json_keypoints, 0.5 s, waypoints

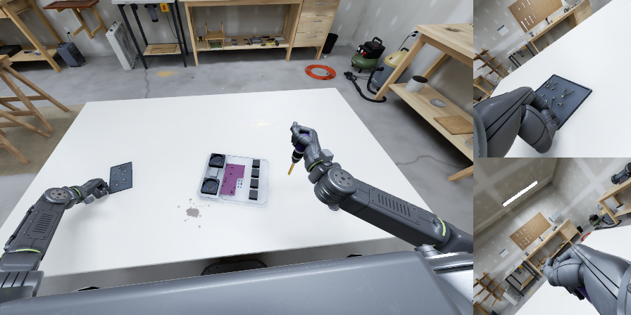R 468 -194 1095, 71 70 -9, 71 -71 3, 0, tips 32 55 85, 17 31 58, 4 29 60, -8 25 59, -19 25 59. L 492 510 773, 7 -15 -99, -100 -2 -7, 0, tips 18 -37 68, 15 -40 105, 5 -37 62, -8 -34 55, -18 -33 50. Base. Head -6 54. Camera 124 -8 1453, 58 -6 -81, -10 -99 0
{"right": {"points": [383.0, -278.4, 1105.8, 460.6, -187.1, 1094.6, 474.8, -201.2, 1095.1], "thumb": [31.9, 54.9, 85.0], "index": [16.7, 31.2, 58.3], "middle": [4.4, 29.1, 59.8], "ring": [-7.6, 25.4, 58.9], "little": [-18.6, 25.3, 59.2]}, "left": {"points": [483.4, 527.9, 891.6, 481.8, 509.7, 772.5, 501.7, 510.0, 773.9], "thumb": [17.7, -37.0, 67.7], "index": [14.8, -39.9, 104.6], "middle": [4.8, -36.9, 62.3], "ring": [-8.3, -34.0, 55.2], "little": [-18.1, -33.0, 50.4]}, "base": [0.0, 0.0, 0.000], "head": [-0.104, 0.942]}

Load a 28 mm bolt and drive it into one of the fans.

{"right": {"points": [383.7, -277.8, 1106.5, 461.3, -186.5, 1094.6, 475.5, -200.6, 1095.1], "thumb": [28.1, 58.8, 83.9], "index": [16.7, 37.3, 45.4], "middle": [4.3, 38.1, 42.8], "ring": [-7.7, 33.4, 37.9], "little": [-18.7, 34.4, 36.8]}, "left": {"points": [456.3, 510.8, 887.8, 454.1, 492.4, 768.8, 474.1, 492.7, 770.0], "thumb": [17.7, -36.9, 67.6], "index": [13.7, -40.8, 104.5], "middle": [4.3, -37.0, 63.0], "ring": [-8.3, -34.0, 55.3], "little": [-18.1, -33.1, 49.8]}, "base": [0.1, 0.1, 0.000], "head": [-0.104, 0.943]}
